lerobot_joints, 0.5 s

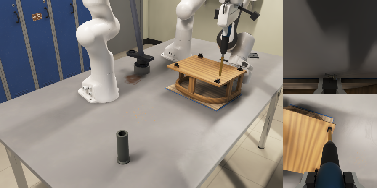R joints 16 -3 12 117 0 65 17, 539 -106 363, 1 0 -100, 18 -98 0, 34. L joints -26 40 45 140 28 8 -113, 487 138 16, -6 -51 -86, 99 -12 0, 0. Camera 939 -1093 620, -58 67 -47, 76 65 0
{"right_j1.pos": 16.3, "right_j2.pos": -2.6, "right_j3.pos": 11.5, "right_j4.pos": 117.1, "right_j5.pos": 0.4, "right_j6.pos": 64.8, "right_j7.pos": 17.3, "right_grip.pos": 43, "left_j1.pos": -26.0, "left_j2.pos": 40.3, "left_j3.pos": 45.0, "left_j4.pos": 139.9, "left_j5.pos": 27.7, "left_j6.pos": 7.7, "left_j7.pos": -113.3, "left_grip.pos": 0}

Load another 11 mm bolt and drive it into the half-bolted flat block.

{"right_j1.pos": 16.3, "right_j2.pos": -2.7, "right_j3.pos": 11.5, "right_j4.pos": 117.1, "right_j5.pos": 0.4, "right_j6.pos": 64.9, "right_j7.pos": 17.2, "right_grip.pos": 0, "left_j1.pos": -26.9, "left_j2.pos": 40.0, "left_j3.pos": 45.0, "left_j4.pos": 140.1, "left_j5.pos": 27.4, "left_j6.pos": 8.3, "left_j7.pos": -113.7, "left_grip.pos": 0}
